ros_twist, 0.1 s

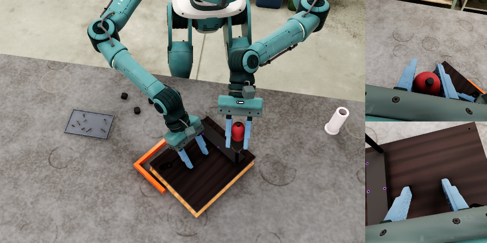R 646 -142 826, 46 37 -81, 63 -78 0, 56. L 704 -52 999, 78 -14 -61, -26 -96 -11, 33. Base. Camera 1154 -239 1830, -54 6 -84, 10 100 0

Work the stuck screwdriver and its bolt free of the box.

right_twist: {linear: {x: 0.000, y: 0.000, z: 0.000}, angular: {x: 0.00, y: 0.00, z: 0.00}}
right_gripper: {position: 0.056}
left_twist: {linear: {x: -0.001, y: 0.011, z: -0.001}, angular: {x: -0.03, y: 0.00, z: -0.01}}
left_gripper: {position: 0.010}
cmd_vel: {linear: {x: 0.000, y: 0.000}, angular: {z: 0.00}}
